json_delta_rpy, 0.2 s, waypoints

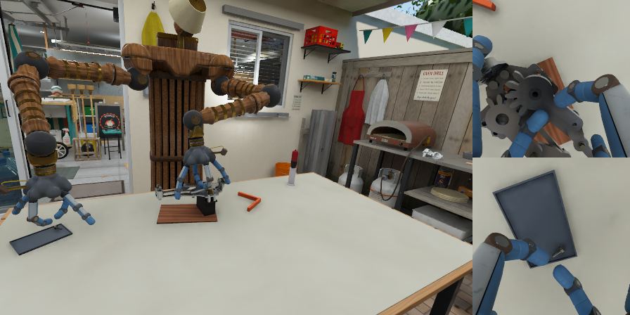R 638 -531 49, 0 0 -100, -88 47 0, 15, tips 0 -18 163, 146 0 157, 0 17 163, -146 0 157. L 665 6 139, 19 14 -97, 96 19 21, 20, tips 0 19 163, 115 0 177, 0 -20 162, -115 0 177. Base. Camera 1549 -221 540, -89 36 -27, 36 93 7

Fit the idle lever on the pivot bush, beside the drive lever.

{"right": {"position": {"x": 0.2, "y": 0.5, "z": 0.1}, "rotation": {"roll": -0.1, "pitch": 0.0, "yaw": 0.0}, "thumb": {"thumb_x": 0.0, "thumb_y": -0.5, "thumb_z": -0.6}, "middle": {"middle_x": 0.0, "middle_y": 0.6, "middle_z": -0.2}, "ring": {"ring_x": -0.2, "ring_y": 0.0, "ring_z": -0.1}}, "left": {"position": {"x": -0.3, "y": 0.4, "z": -1.9}, "rotation": {"roll": 0.2, "pitch": -0.9, "yaw": -0.4}, "grip": 0.03, "thumb": {"thumb_x": 0.0, "thumb_y": -16.1, "thumb_z": -15.2}, "index": {"index_x": 0.8, "index_y": 0.0, "index_z": -0.1}, "middle": {"middle_x": -1.0, "middle_y": 20.8, "middle_z": -15.6}, "ring": {"ring_x": -0.7, "ring_y": 0.0, "ring_z": -0.4}}, "base": {"forward": -0.1, "left": 0.0, "turn_left": 0.0}}
